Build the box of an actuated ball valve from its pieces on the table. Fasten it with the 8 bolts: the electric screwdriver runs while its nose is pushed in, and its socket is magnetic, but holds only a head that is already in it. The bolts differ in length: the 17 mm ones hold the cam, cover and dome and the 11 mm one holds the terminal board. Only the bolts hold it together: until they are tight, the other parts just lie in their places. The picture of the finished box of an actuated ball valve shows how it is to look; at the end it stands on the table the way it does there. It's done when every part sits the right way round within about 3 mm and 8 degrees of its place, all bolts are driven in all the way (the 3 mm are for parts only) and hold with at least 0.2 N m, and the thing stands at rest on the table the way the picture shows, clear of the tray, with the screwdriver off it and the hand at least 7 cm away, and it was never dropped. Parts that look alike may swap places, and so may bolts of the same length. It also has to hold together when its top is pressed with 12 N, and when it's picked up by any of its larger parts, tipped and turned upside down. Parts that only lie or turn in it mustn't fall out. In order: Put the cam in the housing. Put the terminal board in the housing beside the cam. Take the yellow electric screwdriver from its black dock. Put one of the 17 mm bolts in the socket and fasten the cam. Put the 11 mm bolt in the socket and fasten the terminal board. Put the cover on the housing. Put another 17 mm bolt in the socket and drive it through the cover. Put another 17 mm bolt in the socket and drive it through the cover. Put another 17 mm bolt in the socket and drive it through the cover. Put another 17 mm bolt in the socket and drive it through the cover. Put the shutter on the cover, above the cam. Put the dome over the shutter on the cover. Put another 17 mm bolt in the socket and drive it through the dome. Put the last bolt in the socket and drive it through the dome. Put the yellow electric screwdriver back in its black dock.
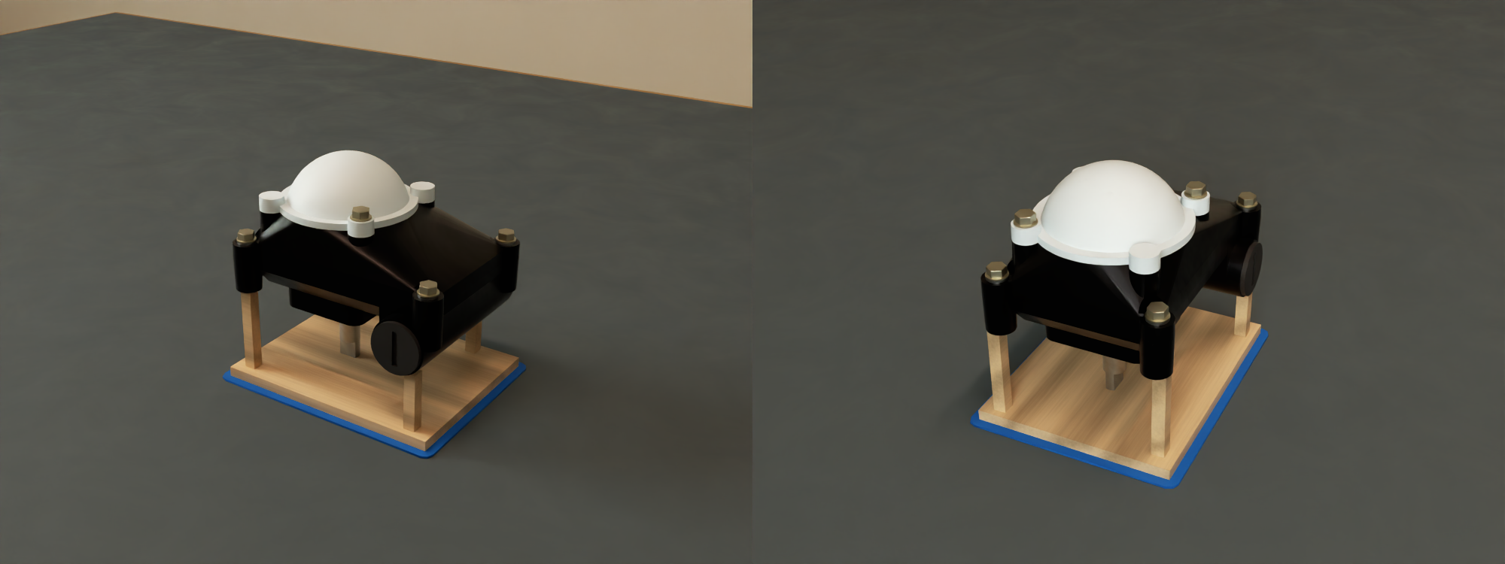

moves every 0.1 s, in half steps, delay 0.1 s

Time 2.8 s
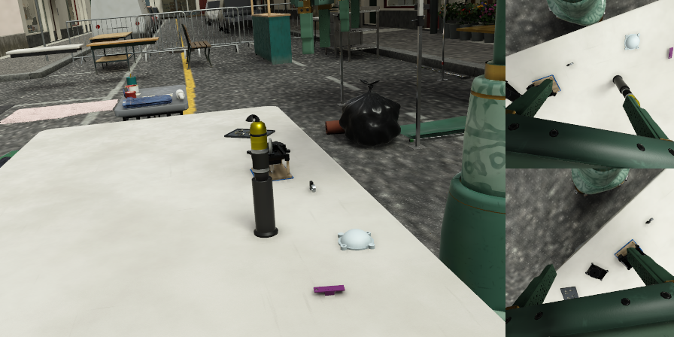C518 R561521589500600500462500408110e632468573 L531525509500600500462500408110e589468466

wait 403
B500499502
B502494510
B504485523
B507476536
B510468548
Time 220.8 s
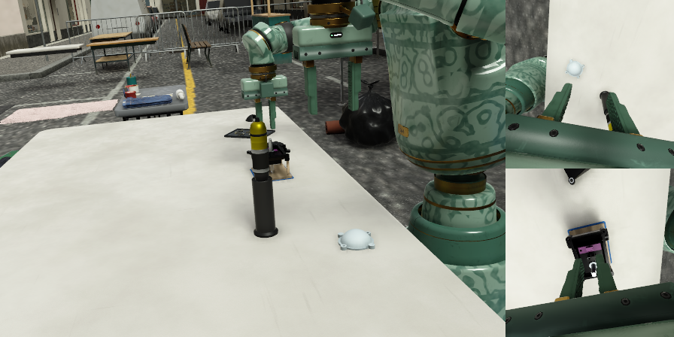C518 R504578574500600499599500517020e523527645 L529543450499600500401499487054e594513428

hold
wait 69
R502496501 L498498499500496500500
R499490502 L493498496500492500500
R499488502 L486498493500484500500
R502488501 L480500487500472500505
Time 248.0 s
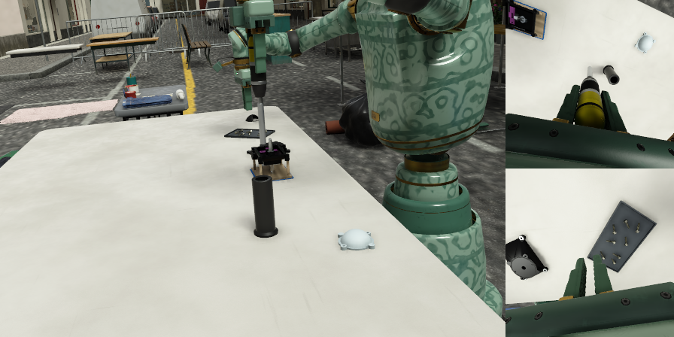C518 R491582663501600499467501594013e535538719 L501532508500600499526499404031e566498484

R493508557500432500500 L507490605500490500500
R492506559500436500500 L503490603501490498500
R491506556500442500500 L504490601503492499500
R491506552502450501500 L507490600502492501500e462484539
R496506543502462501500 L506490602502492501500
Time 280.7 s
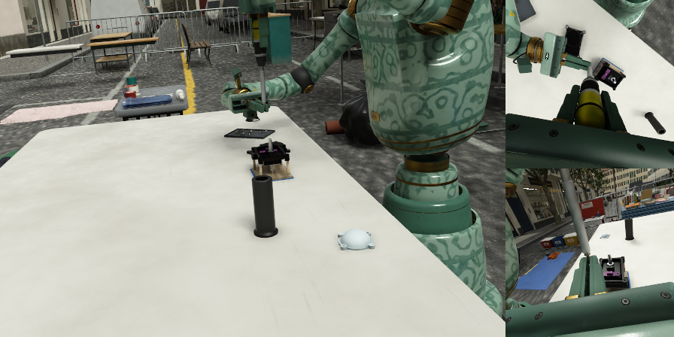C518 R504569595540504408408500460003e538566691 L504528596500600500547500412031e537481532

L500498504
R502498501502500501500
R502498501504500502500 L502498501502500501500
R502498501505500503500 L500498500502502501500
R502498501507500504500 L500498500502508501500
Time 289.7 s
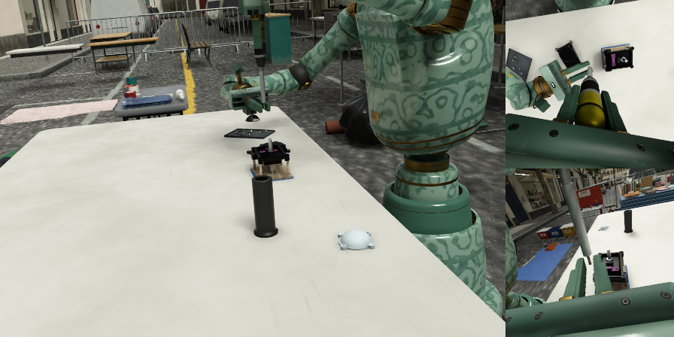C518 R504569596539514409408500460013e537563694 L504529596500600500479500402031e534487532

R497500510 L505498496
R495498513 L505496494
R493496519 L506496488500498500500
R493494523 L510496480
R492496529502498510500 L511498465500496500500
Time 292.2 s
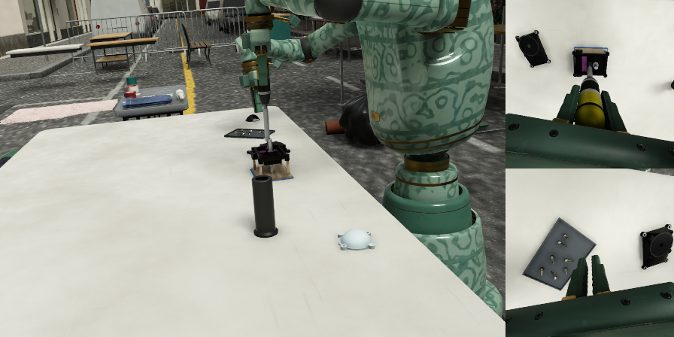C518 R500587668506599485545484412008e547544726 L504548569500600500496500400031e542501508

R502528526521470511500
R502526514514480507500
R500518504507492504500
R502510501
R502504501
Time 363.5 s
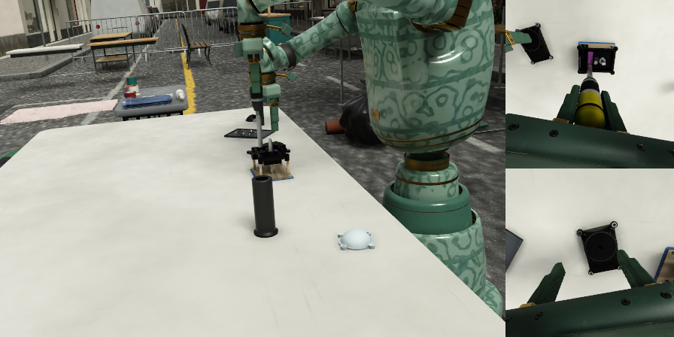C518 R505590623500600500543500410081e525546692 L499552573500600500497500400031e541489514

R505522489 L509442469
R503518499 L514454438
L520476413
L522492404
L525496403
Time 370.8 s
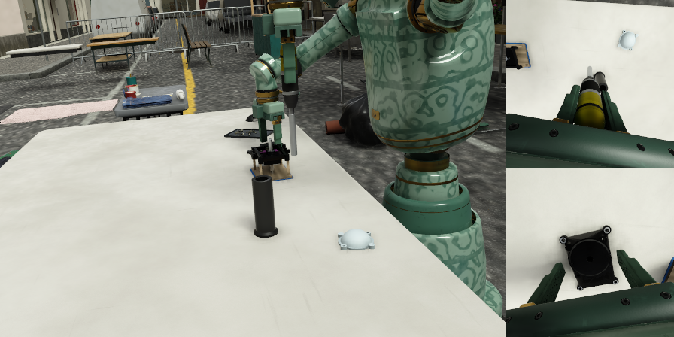C518 R507603620500600500543500410081e529554689 L516537494500600500496500400031e585495476

R502516501
R502510501
R500504500
R501502498
hold
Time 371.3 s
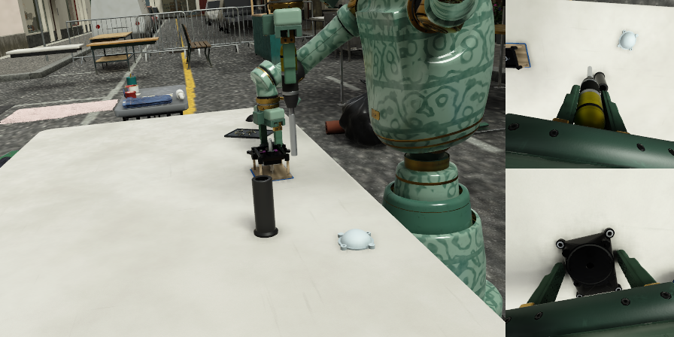C518 R507606620500600500543500410081e530557689 L516537494500600500496500400031e585495476

hold
R502498501500500500460
R502498501500500500460
R500500500500500500460
R500500500500500500490
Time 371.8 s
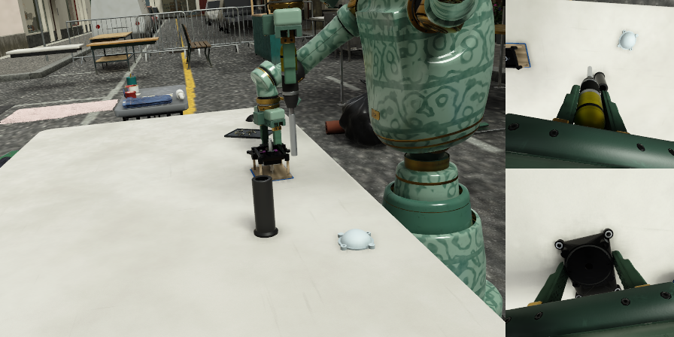C518 R507606620500600500543500410067e530557688 L516537494500600500496500400031e585495476

R500500500500500500490
R500500500500500500490
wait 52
R502498501
R502494501
R502486501
R503478499499498502500
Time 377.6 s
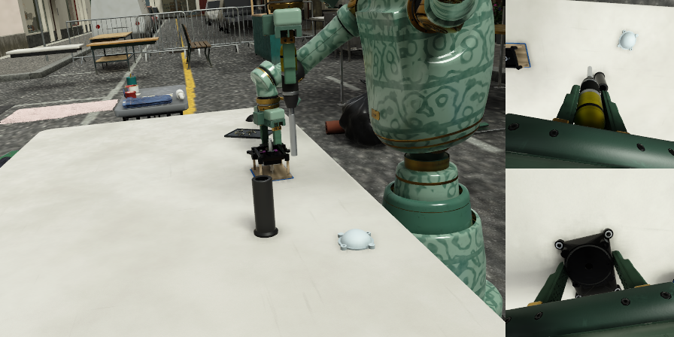C518 R507606620500600500543500410067e530557688 L516537494500600500496500400031e585495476

R503470499500490500500
R503456499500480500500
R503444495500468500500e482476495
R503438490502454501500
R504436484500442500500
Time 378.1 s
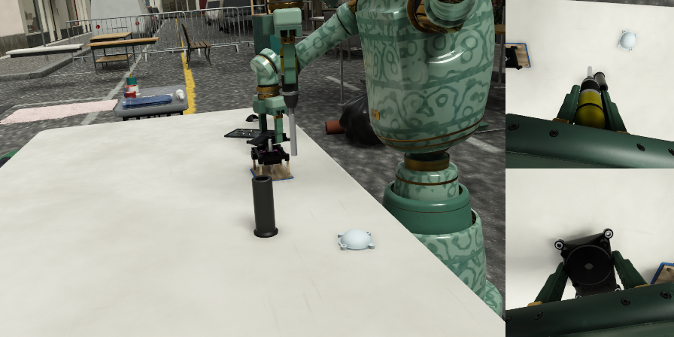C518 R507596619500600500556500417067e527552689 L516537494500600500496500400031e585495476

R506440480500434500500
R506448476500428500500e482478473
R507456474500426500500
R505462473500426500500e490490468
R506466471500424500500
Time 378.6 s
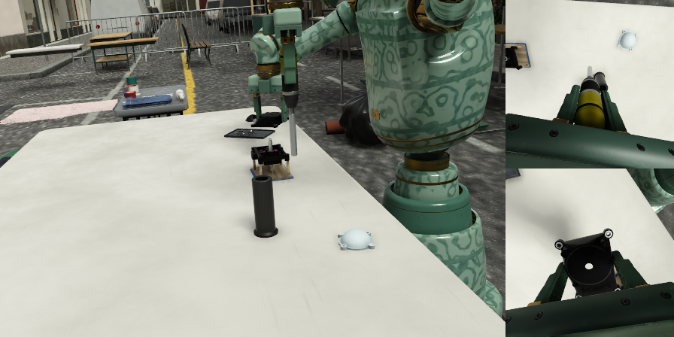C518 R509581613500600499595500467067e521544683 L516537494500600500496500400031e585495476

R507472470500422500500e487482469
R505480469500424500500e485478472
R505484469499422502500
R507484470499422502500e492488471
R507484470499422502500
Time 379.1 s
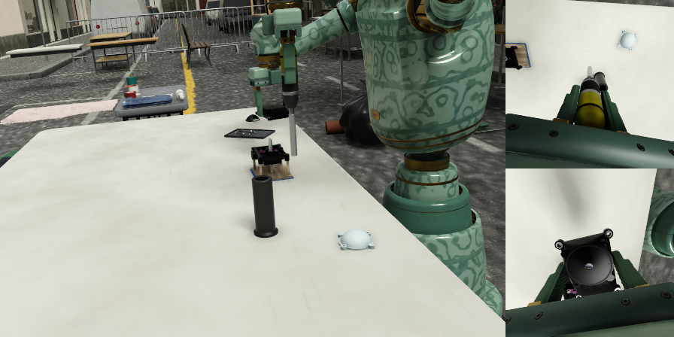C518 R510575605500600500592500540067e518541674 L516537494500600500497500400031e585495476

R507488470500422500500e496488473
R507492470500422500500
R506494471499420502500e498496472
R508496471498420499500e499494475
R508498471498420499500
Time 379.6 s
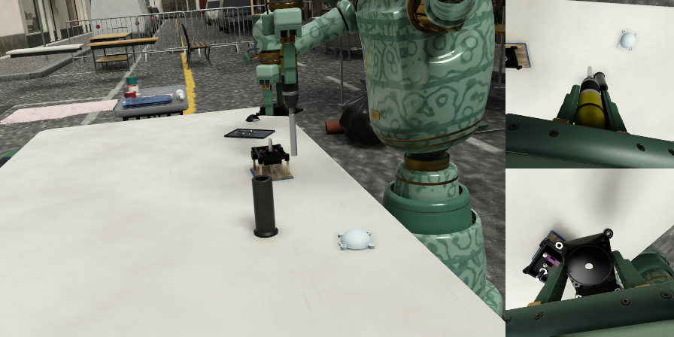C518 R512573597500600500538500592067e517539666 L516537494500600500496500400031e585495476

R510498467499420502500e503502468
R508500466499420502500e504498466
R507502465500420500500e503496468
R509504469498420499500
R510504471497420501500e507506472
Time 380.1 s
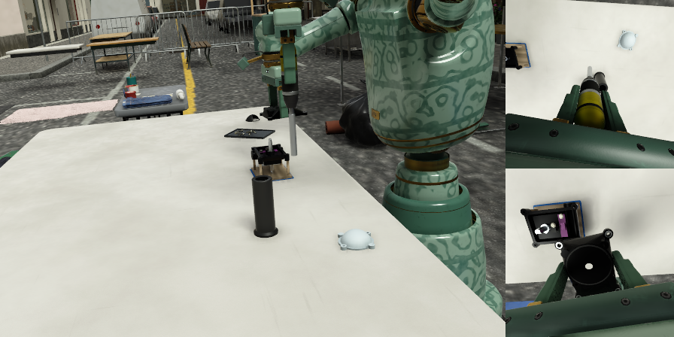C518 R513573588501600500463500593067e518538657 L516537494500600500496500400031e585495476

R510504471499422502500e507500474
R508504471499420502500e507502472
R506508471500420500500e512508472
R504510475500422500500e513508475
R505512478497428501500
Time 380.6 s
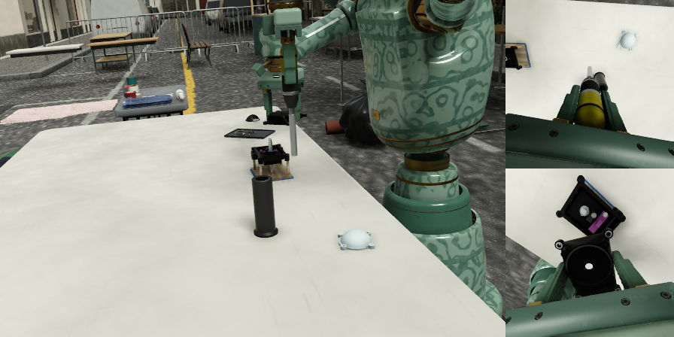C518 R515575579501600501409500541067e521540648 L516537494500600500497500400031e585495476

R505512482497436501500e508510484
R504510488499448502500
R503510495500462500500
R503510499500478500500
R502508501500490500500
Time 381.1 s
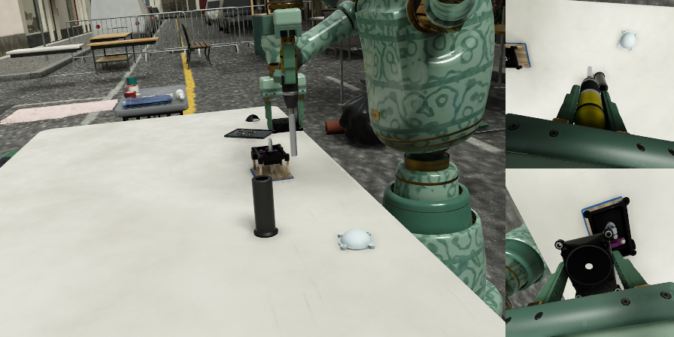C518 R516579575500600500401500487067e524543644 L516537494500600500496500400031e585495476

hold
hold
hold
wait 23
R495498497
R486498493
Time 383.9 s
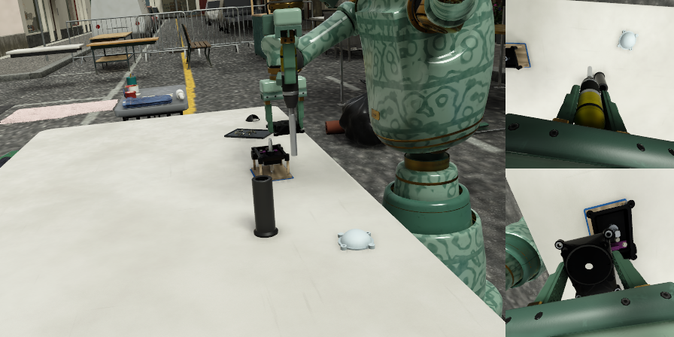C518 R516580575501600500401501483067e525544644 L516537494500600500496500400031e585495476

R473496482
R460494473499500502500
R459500470498500504500
R465510471
R481518481
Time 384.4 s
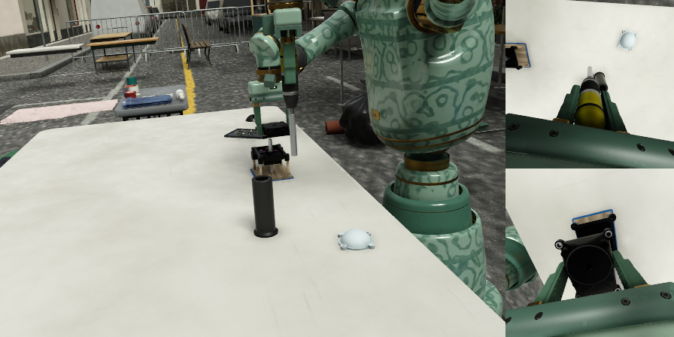C518 R508580569501600500401501483067e527542637 L516537494500600500497500400031e585495476

R495520493
R501516498
R502510501
R502506501
R500504500
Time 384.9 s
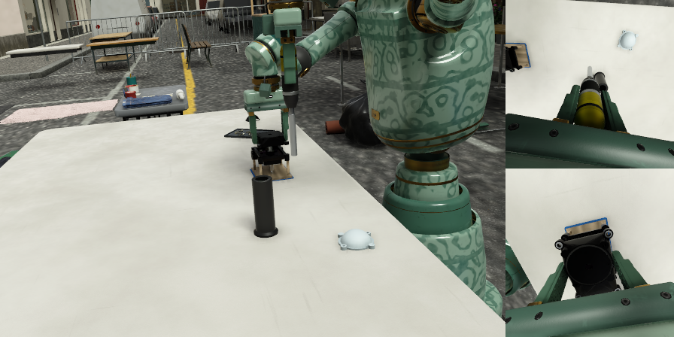C518 R505585567500600500401500483067e529544634 L516537494500600500496500400031e585495476

hold
hold
R502498501
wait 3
R502500501
R502504501
hold
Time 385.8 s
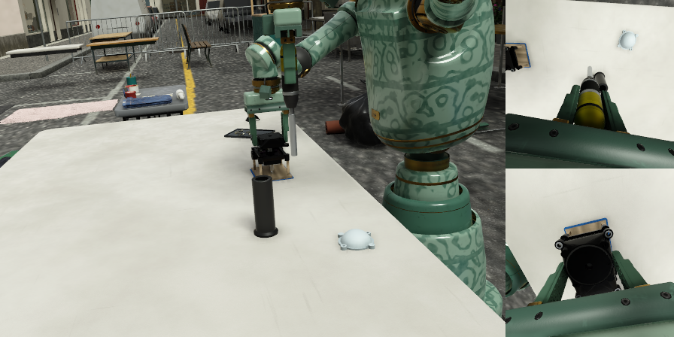C518 R505586567500600500401499483067e529544634 L516537494500600500496500400031e585495476

hold
R502500501
R501500503
hold
R499498502
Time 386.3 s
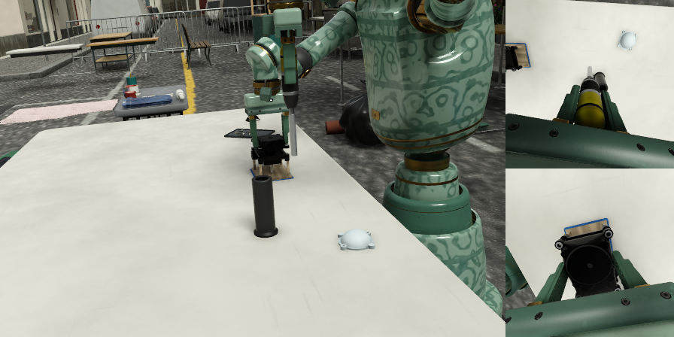C518 R505587567500600500401499483067e530545634 L516537494500600500496500400031e585495476

hold
R498500499
R501500498
R503500499
hold
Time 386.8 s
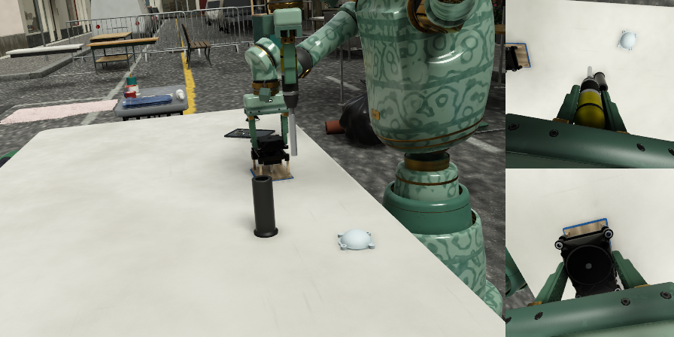C518 R505587567500600500401499483067e530545634 L516537494500600500497500400031e585495476

R502500501
R504502502
R504504502
R504506502
R504506502
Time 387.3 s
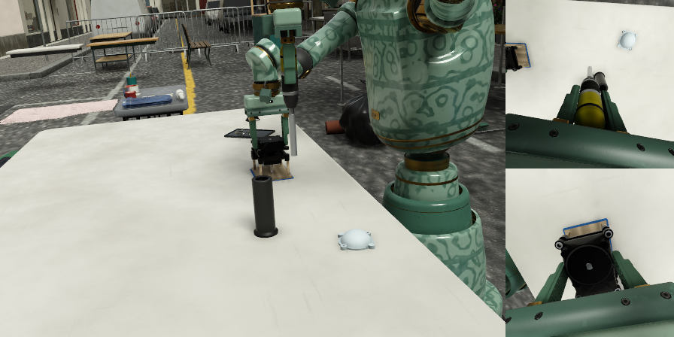C518 R505588567499600500401499483067e530545634 L515537494500600500496500400031e585495476

R504508502
R504508502
R504506502
R504504502
R504504502
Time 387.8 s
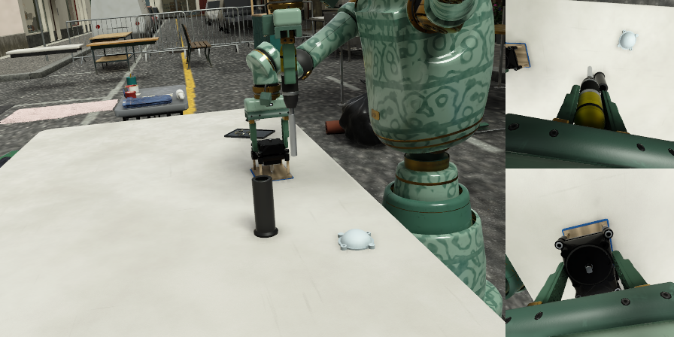C518 R505590567499600500401499483067e530546634 L515537494500600500496500400031e585495476

hold
R504502502
R504504502
hold
R504502502
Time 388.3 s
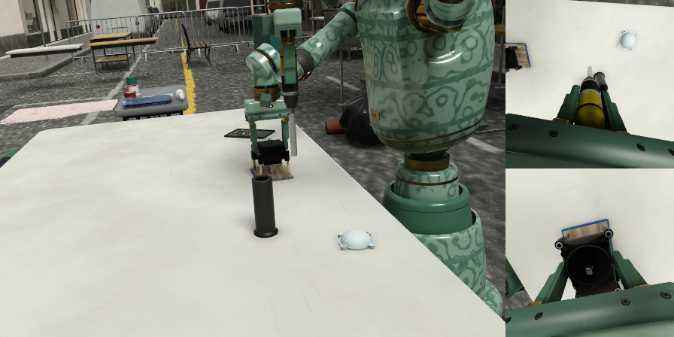C518 R505591567499600500401499483067e531546634 L516537494500600500497500400031e585495476

R504502502
hold
R503502504
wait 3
L502496501
hold
R501502503500500500514
R501504503500500500509
hold
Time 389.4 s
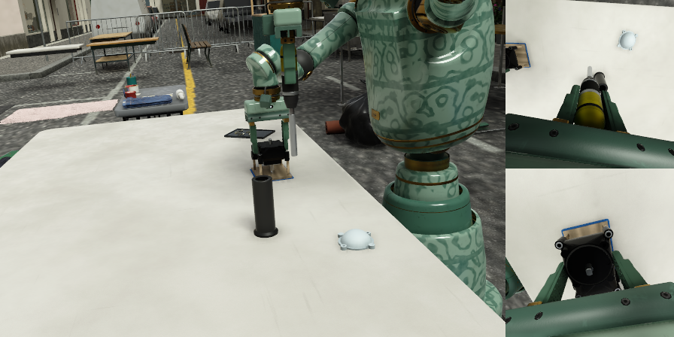C518 R505591567500600500401500483072e531546634 L516537494500600500496500400031e585495476

R502500501
hold
R502496501
R500492500
R500488500
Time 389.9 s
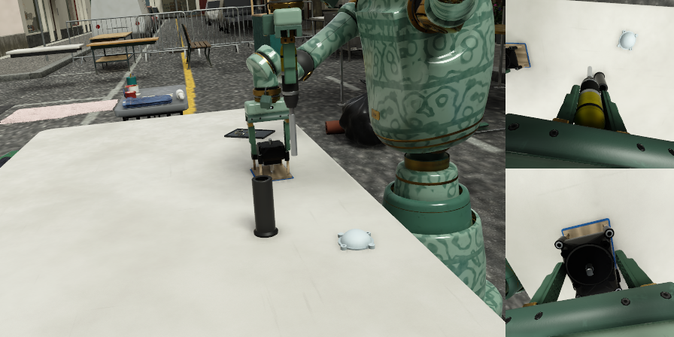C518 R505591567500600500401500483076e531547634 L516537494500600500496500400031e585495476

R503486499
R502482501
R502476501
R502466501
R504456502
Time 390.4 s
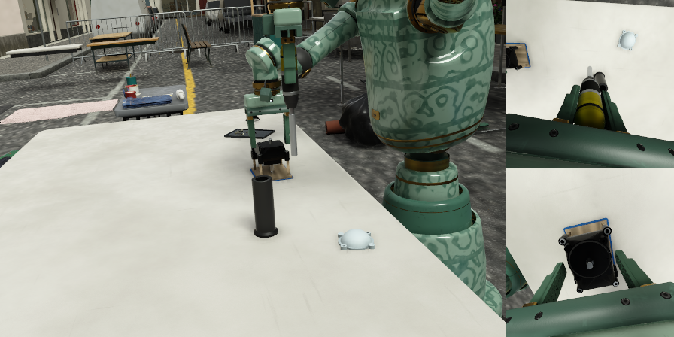C518 R505586567500600500401500483076e530545634 L516537494500600500496500400031e585495476

R504460502
R500472500
R500484500
hold
hold
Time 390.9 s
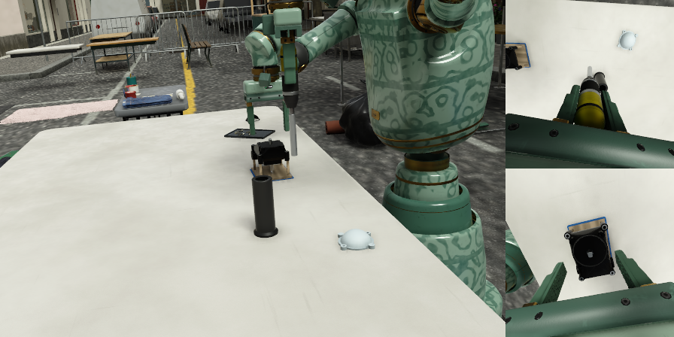C518 R505578567500600500401500483076e527540634 L516537494500600500496500400031e585495476

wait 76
R500498504500502500503 L502496505
R497496510500506500500 L500496513
R494494521499514502494 L498494526500498500500
R491494536499522502500 L496492543500496500500
R487494552499532502495 L496492561500494500500
